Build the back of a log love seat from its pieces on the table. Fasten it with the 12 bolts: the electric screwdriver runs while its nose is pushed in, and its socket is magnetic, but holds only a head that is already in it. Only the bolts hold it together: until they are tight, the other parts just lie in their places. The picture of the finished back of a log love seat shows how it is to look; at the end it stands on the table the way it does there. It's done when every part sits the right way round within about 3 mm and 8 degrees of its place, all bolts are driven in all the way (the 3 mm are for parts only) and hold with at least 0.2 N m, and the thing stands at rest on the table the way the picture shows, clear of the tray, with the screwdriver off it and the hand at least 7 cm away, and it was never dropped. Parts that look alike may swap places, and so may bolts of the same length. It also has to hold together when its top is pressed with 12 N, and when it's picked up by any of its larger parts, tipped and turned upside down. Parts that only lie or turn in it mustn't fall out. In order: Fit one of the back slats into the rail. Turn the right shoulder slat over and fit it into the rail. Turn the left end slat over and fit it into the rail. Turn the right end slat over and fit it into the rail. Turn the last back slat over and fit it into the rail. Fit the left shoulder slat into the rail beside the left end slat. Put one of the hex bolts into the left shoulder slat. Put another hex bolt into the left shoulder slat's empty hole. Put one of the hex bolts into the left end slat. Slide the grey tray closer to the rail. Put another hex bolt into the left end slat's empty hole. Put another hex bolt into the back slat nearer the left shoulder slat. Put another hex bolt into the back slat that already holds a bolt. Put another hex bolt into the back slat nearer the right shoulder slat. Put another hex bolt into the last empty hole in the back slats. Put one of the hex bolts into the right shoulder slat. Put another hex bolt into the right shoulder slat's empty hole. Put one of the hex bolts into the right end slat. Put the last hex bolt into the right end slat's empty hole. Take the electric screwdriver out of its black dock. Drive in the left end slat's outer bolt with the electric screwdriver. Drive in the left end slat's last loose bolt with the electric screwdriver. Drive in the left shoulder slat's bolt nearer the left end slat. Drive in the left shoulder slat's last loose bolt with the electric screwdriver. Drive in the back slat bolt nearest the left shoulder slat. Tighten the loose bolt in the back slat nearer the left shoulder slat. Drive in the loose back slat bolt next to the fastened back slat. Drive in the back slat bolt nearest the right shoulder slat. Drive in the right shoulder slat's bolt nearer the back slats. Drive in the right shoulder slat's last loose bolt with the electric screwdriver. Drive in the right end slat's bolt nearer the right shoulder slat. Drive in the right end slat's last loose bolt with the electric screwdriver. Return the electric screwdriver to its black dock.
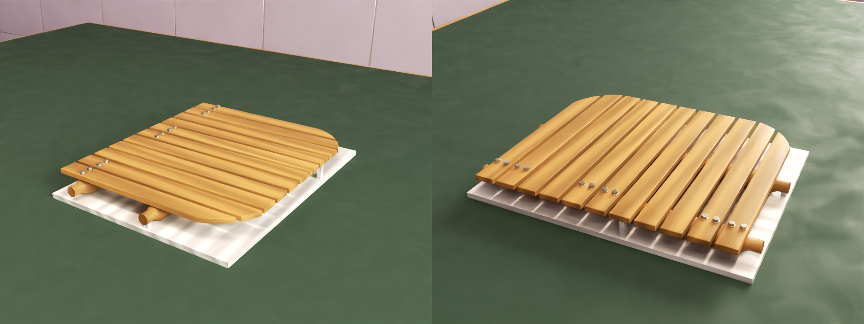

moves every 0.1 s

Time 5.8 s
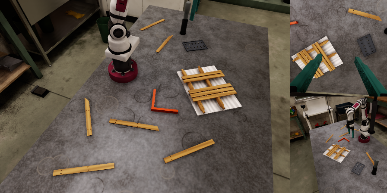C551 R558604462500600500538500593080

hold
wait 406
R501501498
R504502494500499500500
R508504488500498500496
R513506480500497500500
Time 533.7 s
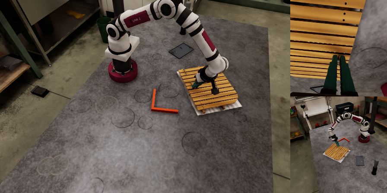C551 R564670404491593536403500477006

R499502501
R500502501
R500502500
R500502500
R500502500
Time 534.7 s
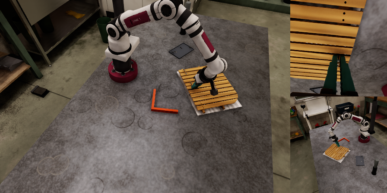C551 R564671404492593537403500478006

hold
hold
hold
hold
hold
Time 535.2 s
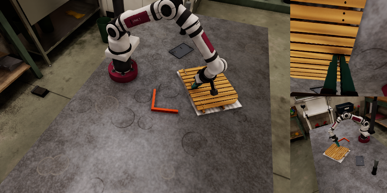C551 R564671404492593537403500478006

hold
hold
hold
hold
hold
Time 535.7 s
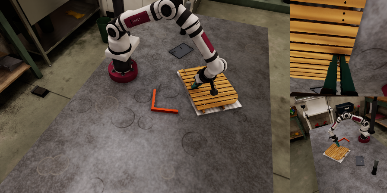C551 R564671404492593537403500478006

hold
hold
hold
hold
hold
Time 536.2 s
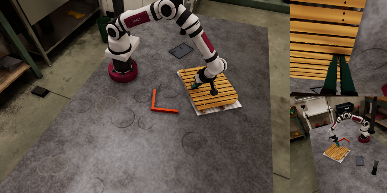C551 R564671404492593537403500478006

hold
hold
hold
R499500500
R499499500
R500498500
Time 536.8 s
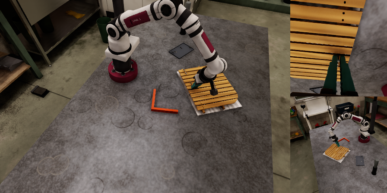C551 R563671404492593536403500478006

hold
hold
R500501500
hold
R500501500
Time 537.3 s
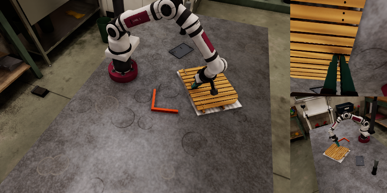C551 R563671404492593537403500477006

R500502500
R500502500
hold
hold
hold
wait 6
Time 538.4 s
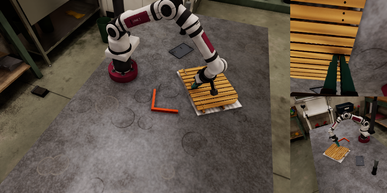C551 R563671404491593537403500478006

hold
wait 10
R500500500
R500499500
R500498500
hold
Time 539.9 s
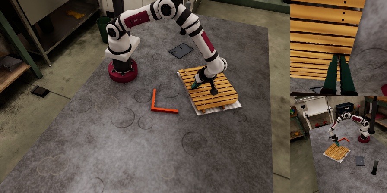C551 R563671404492593536403500477006

hold
R500501500
R500502500
R500502500
R500502500
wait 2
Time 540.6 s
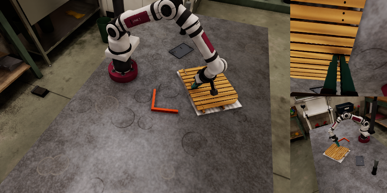C551 R563671404491593537403500478006

hold
hold
hold
hold
hold
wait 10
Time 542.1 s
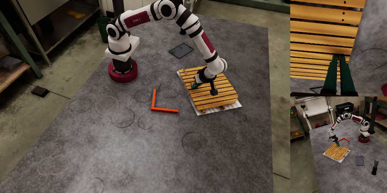C551 R563671404491593537403500478006

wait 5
R500499500
hold
hold
hold
hold
R500501500
hold
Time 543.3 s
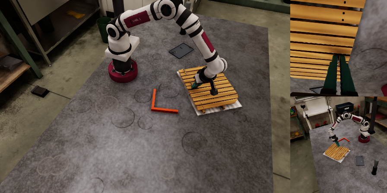C551 R563671404492593536403500477006

R500501500
R500502500
hold
hold
hold
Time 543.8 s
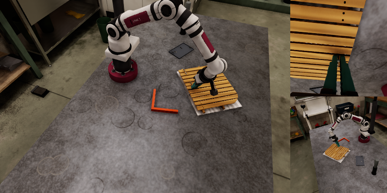C551 R563671404491593537403500478006

hold
hold
hold
hold
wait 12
R500500500
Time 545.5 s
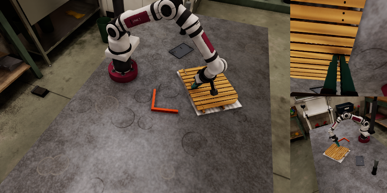C551 R563671404491593537403500478006

R500498500
R500498501
hold
hold
R500501500
R500502500
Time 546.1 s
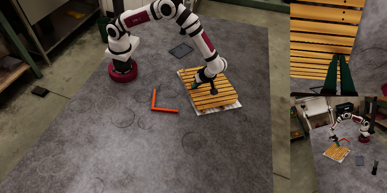C551 R563671405491593537403500477006

R500502500
hold
R500501500
hold
hold
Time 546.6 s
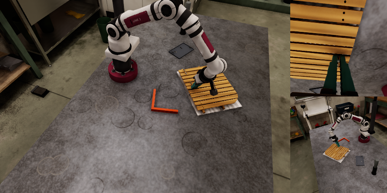C551 R563672405492593537403500477006

hold
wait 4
R500501499
R500501498
R500501498
R500501499
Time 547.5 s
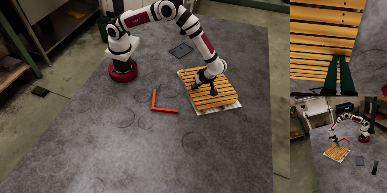C551 R564672404492593537403500478006

R500501500
hold
hold
hold
hold
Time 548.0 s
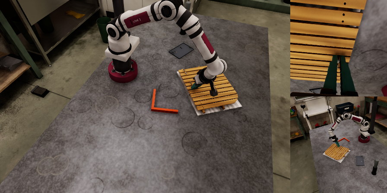C551 R563672404492593537403500478006

hold
hold
hold
hold
hold
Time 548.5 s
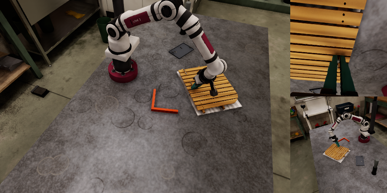C551 R563672404492593537403500478006

hold
hold
hold
hold
hold
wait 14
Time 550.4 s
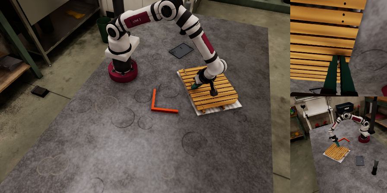C551 R563672404492593537403500478006

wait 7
R500500500500500500515
R500500500500500500508
hold
hold
hold
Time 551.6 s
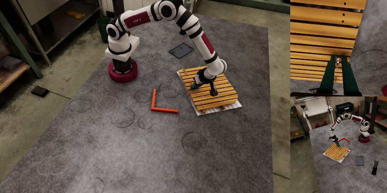C551 R563672404492593537403500478014

R500497500
R500494501
R500492504499500501500
R499490508498499503500
R497488515495497507500
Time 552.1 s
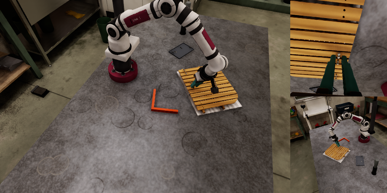C551 R563669406490593535403498477014

R495487523492495510500
R494489532487493512500
R493491538483491513504
R493494541479490512500
R494495543476489509500
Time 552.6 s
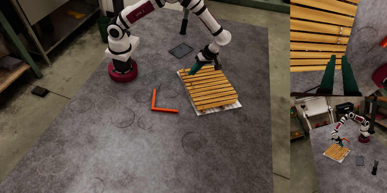C551 R560663424467594505410470469017

R496496543474488505500
R498497542473487500500
R500498543473486495500
R503499545475485491500
R506500546478485487500
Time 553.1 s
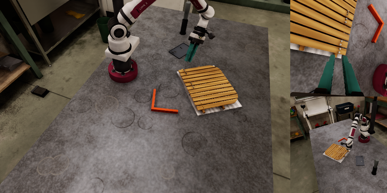C551 R560662448475584451417456467018

R507502546481485484503
R506504547485485482500
R505505547489485481500
R503506548493485480496
R501507549496485481500
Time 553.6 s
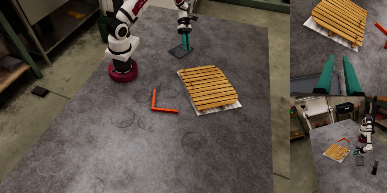C551 R562663471514568429415471455021

R499508549498485482500
R497509547499485483500
R496513540501488486500
R495516531502490489500
R496516521502493493500
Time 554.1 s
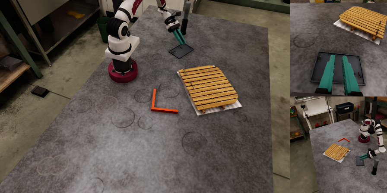C551 R561669497554554436425496434016

R497514514502496496500
R499512507501498498500
R500509502
R500505500
hold
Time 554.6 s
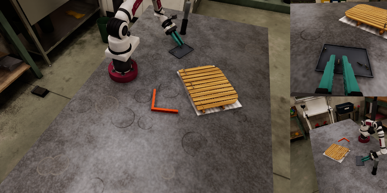C551 R560675500559553439428500431016

hold
hold
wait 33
R500501500500500500497
R500503499
R500506499
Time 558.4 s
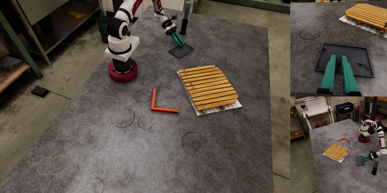C551 R560676500559553439428500431013

R500508499
R500509498
R499508498
R499505499
R500503500500499500503
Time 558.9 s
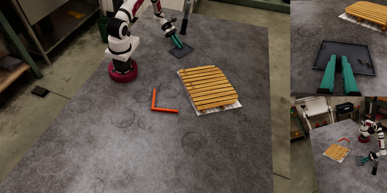C551 R560679499559553439428500431013

hold
R500502500500500501497
hold
hold
hold
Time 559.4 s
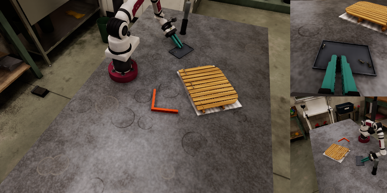C551 R560679500559553439428500430010

R500502499501500500497
hold
R500502499500500501500
hold
R500502500500500500497
